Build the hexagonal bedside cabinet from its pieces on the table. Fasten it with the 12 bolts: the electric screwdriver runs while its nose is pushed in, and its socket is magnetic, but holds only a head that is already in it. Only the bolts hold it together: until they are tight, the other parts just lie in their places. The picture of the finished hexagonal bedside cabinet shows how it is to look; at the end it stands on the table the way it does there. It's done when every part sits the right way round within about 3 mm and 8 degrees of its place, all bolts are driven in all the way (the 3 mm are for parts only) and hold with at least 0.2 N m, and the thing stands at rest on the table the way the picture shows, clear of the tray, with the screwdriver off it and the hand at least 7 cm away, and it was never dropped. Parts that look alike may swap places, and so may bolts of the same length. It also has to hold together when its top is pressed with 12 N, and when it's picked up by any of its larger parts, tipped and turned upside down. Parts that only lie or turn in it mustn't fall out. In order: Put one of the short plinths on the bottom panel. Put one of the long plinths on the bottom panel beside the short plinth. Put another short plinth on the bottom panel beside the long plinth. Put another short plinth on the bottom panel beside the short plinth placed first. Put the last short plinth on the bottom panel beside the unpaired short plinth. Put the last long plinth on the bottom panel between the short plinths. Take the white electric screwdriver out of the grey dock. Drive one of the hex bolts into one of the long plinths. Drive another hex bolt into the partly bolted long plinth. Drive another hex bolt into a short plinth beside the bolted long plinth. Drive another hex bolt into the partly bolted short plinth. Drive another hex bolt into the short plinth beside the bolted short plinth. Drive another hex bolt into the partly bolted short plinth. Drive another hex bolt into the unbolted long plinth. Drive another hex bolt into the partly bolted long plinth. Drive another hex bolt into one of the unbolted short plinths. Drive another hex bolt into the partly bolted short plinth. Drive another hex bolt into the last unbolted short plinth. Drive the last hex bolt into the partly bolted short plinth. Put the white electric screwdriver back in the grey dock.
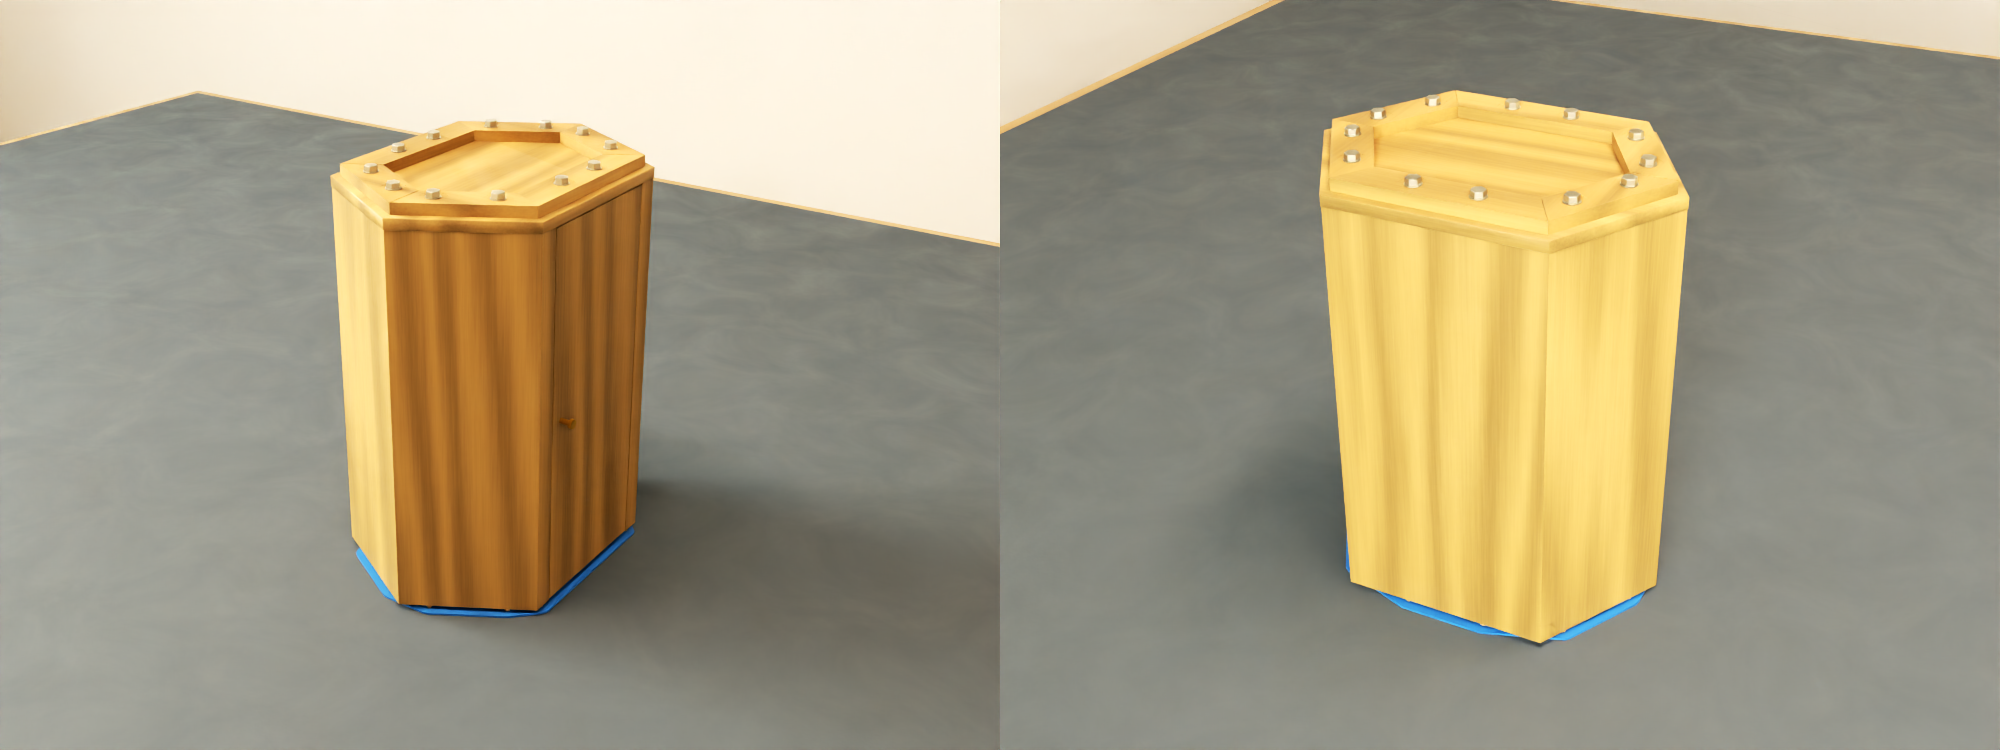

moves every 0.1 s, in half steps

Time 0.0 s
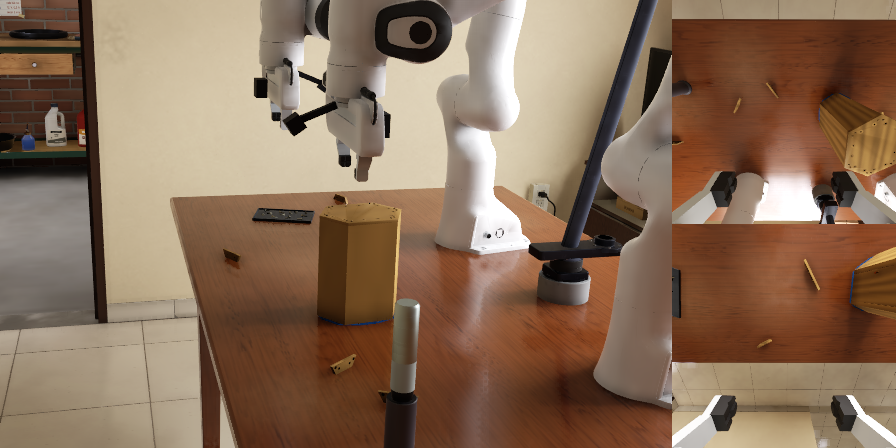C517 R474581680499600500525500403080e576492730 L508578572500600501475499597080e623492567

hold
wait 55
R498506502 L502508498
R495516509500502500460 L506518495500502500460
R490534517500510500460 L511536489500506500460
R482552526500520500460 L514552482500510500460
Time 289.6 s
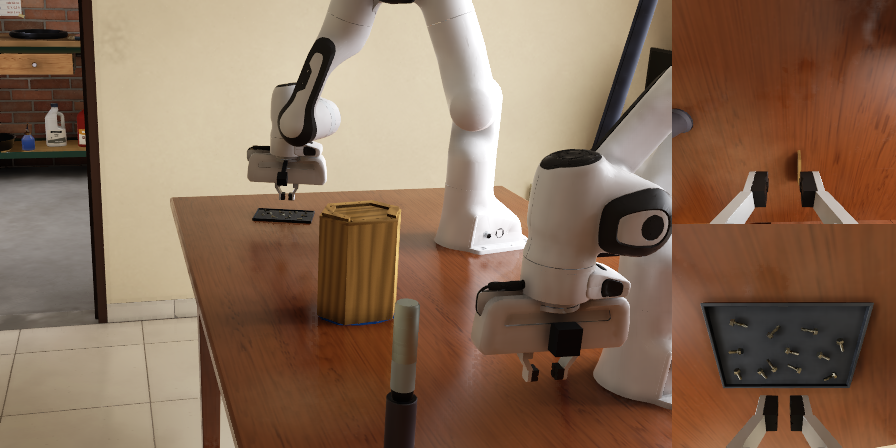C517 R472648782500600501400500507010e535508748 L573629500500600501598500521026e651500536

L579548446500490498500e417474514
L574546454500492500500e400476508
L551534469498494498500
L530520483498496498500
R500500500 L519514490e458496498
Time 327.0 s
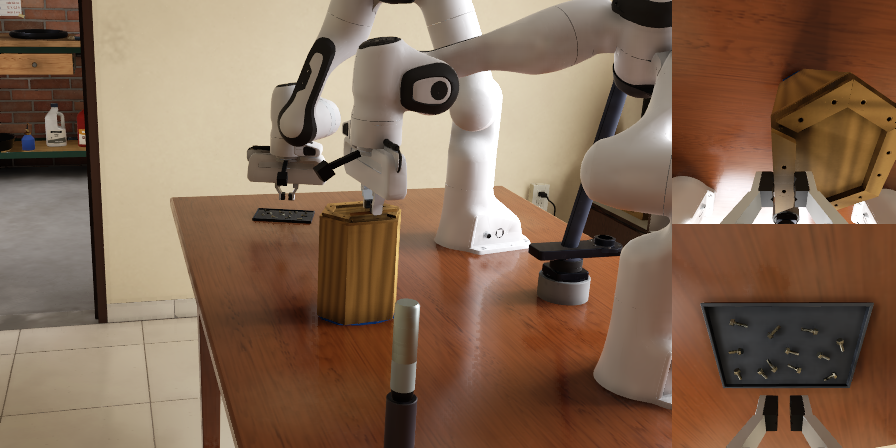C517 R472648782500600501400500507010e535508748 L519605612500600501465499594016e635528627

Le495464474
Le487430447
Le481416430
L502500500498500500500e476420422
Le474428418
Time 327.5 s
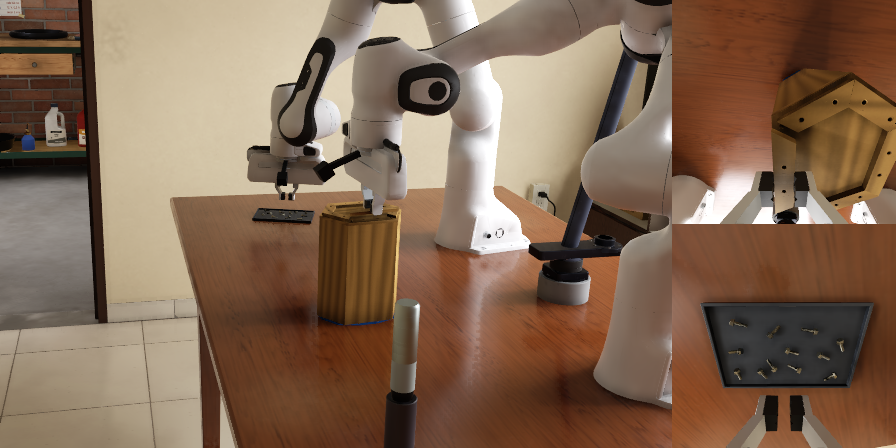C517 R472648782500600501400500507010e535508748 L519605612501600501465500594016e631512613

Le470436417
L500500502e468446417
Le466454417
Le466460417
Le466468419
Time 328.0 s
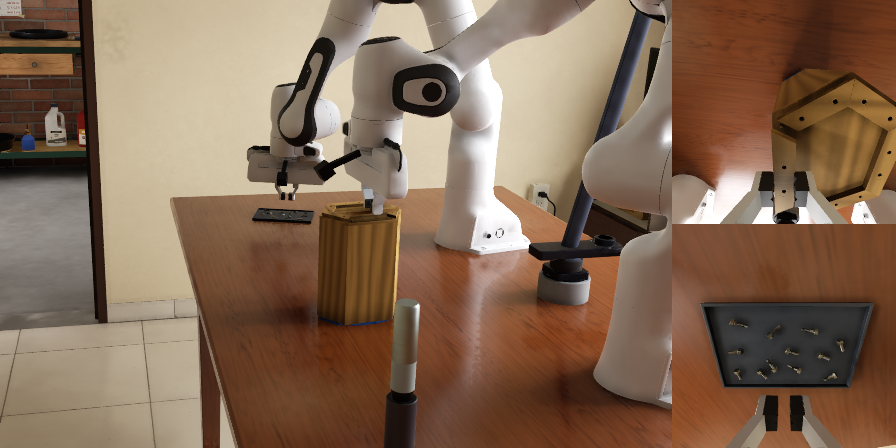C517 R472648782500600501400500507010e535508748 L519605612500600500465500594016e622499591

L500500500e466476425
Le469482435
Le475488446
L500502500
hold
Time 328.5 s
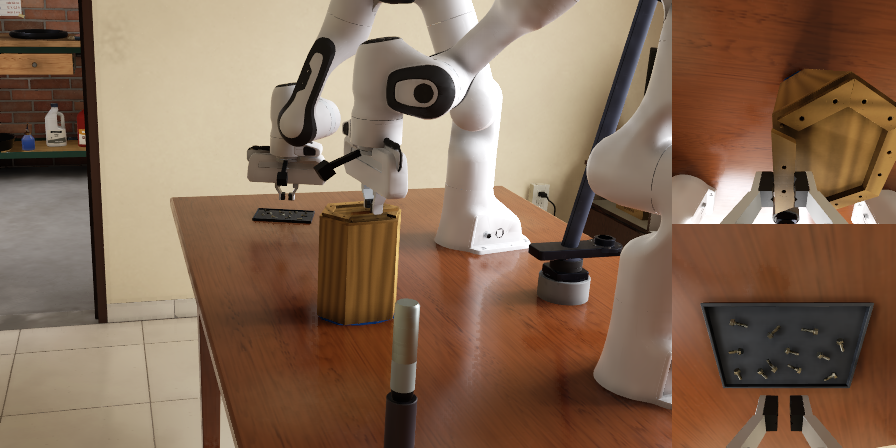C517 R472648782500600501400500507010e535508748 L519605612500600500465500594016e615494577

hold
hold
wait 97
L500502498
L500506496500498502500
L498510496
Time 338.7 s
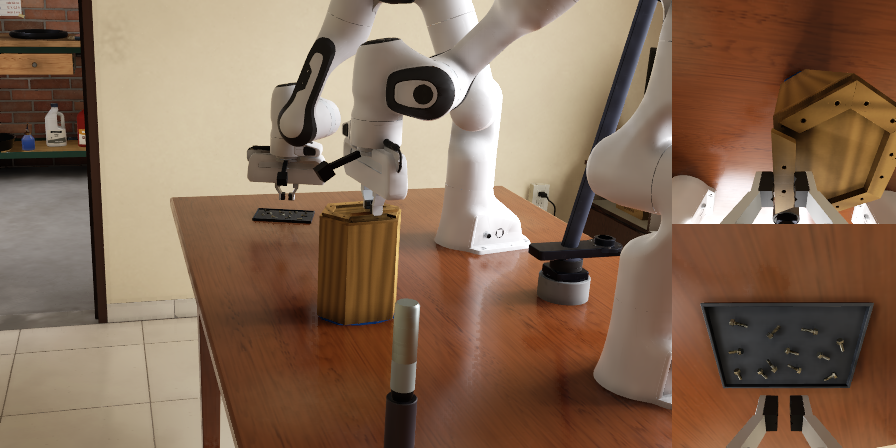C517 R472648782500600501400500507010e535508748 L519605611500600500465500594016e615494577

L498510500498500502500
L498508500
L498504502
L496502502
L496502504
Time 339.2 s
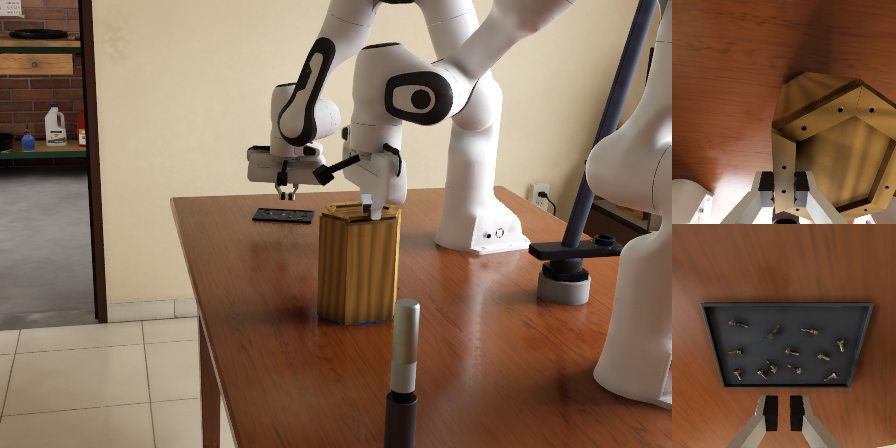C517 R472648782500600501400500507010e535508748 L518607612499600499464500593016e613494575

L498504502
L498506500
L498506500
L498508500
hold
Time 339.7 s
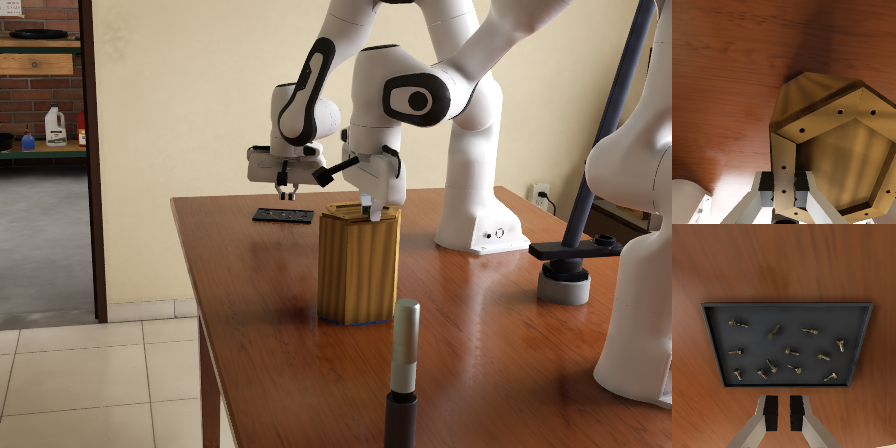C517 R472648782500600501400500507010e535508748 L518608612499600499464501593016e611494573

hold
hold
hold
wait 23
L500506498
L500502498
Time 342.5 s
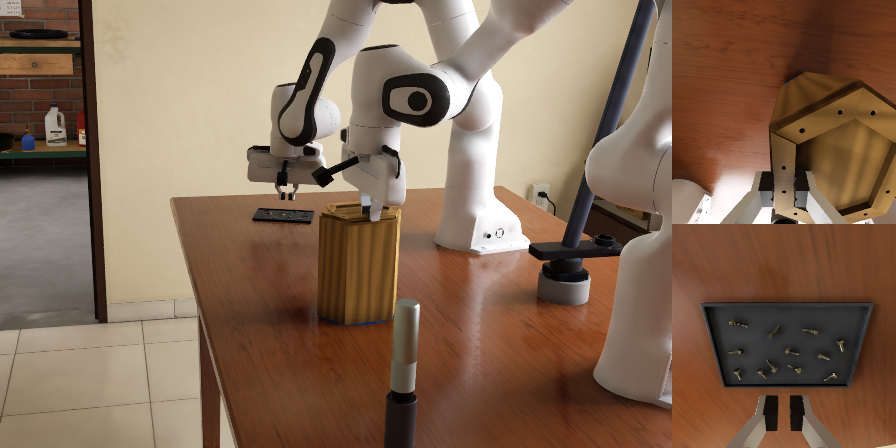C517 R472648782500600500400500507010e535508748 L518608612499600499464500593016e611494573

L500500498
L500496498
hold
L500496502
L502498502
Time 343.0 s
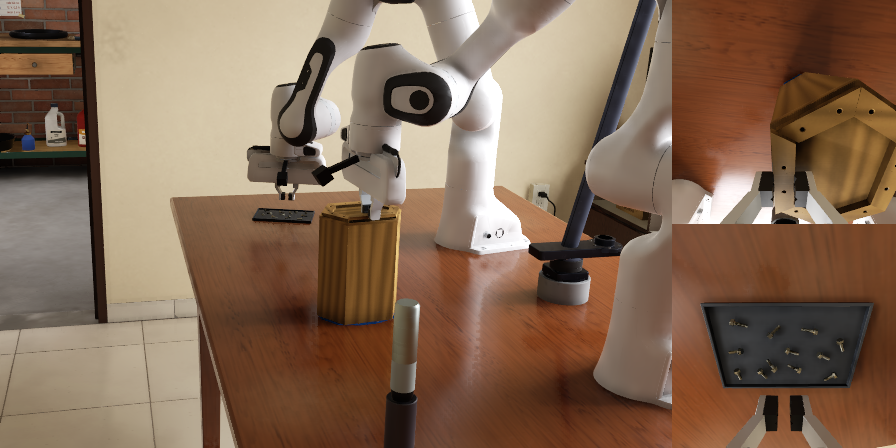C517 R472648782500600500400500507010e535508748 L518607612499600499464500593016e612494574

hold
L502500502
L502502502
L502504502
L500506502
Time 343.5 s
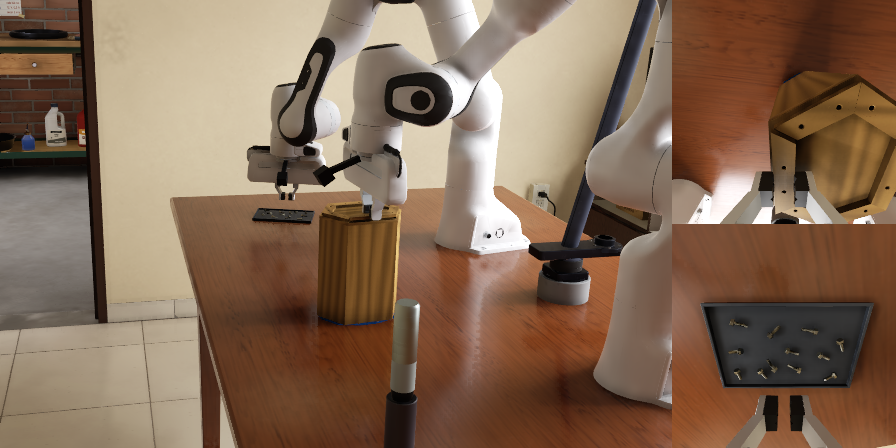C517 R472648782500600501400500507010e535508748 L518608612499600499464500593016e612494574

L498506502
L498504500
hold
L500502500
hold
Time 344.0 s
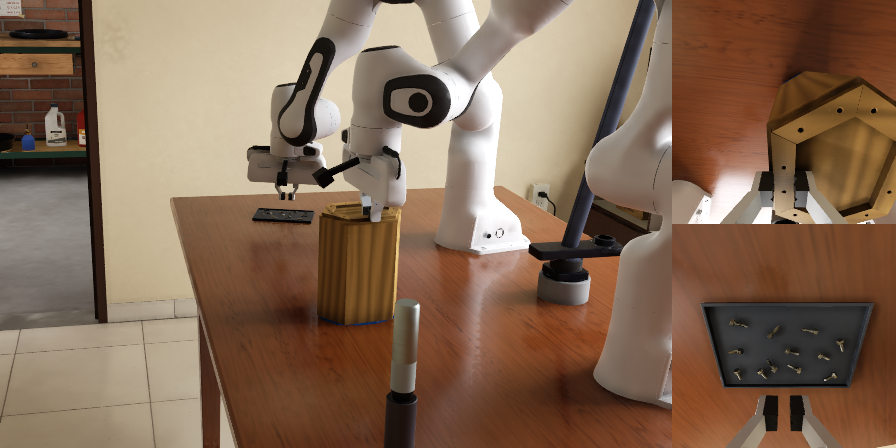C517 R472648782500600501400500507010e535508748 L518608612499600499465500594016e611494573

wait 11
L500500498
L498498498
L498496496500500500515
hold
hold
hold
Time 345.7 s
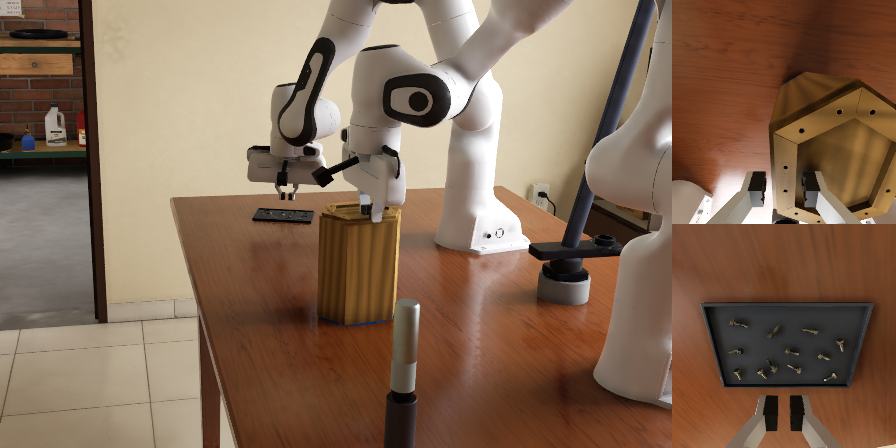C517 R472648782500600501400500507010e535508748 L518608612499600500465500594031e611494573

hold
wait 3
L500496500500500500525
L500488500
L500478500
L500464498
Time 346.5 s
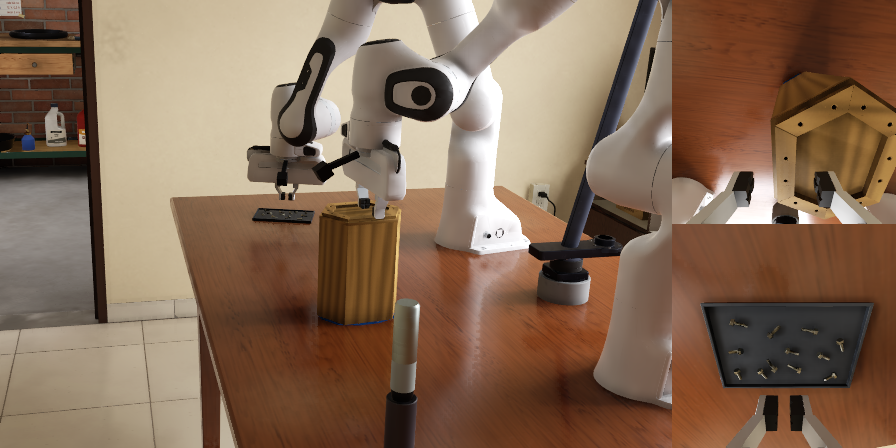C517 R472648782500600500400500507010e535508748 L518605612499600500465500594056e614494576

L499454490
L500452476
L501456454
L503462429500502500500
L503466413
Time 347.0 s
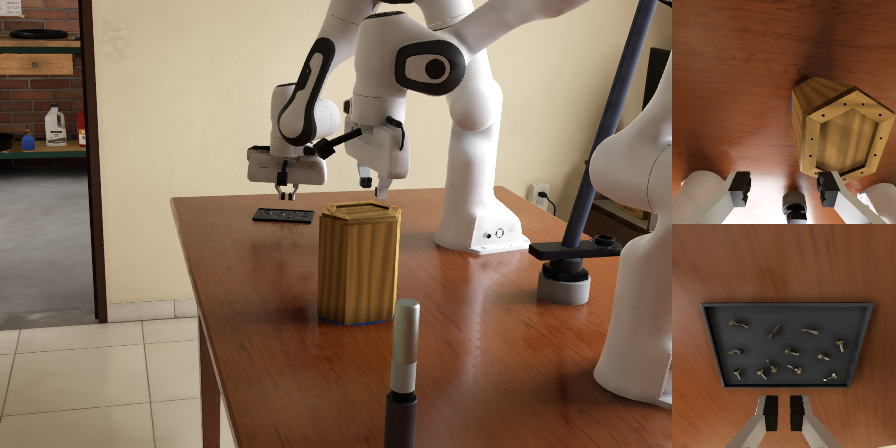C517 R472648782500600500400500507010e535508748 L518593600498600500466499594056e627495582

L502468403500502498500
L504470401
L504474399498502498500
L504476401
L506480401500502498500e504502502
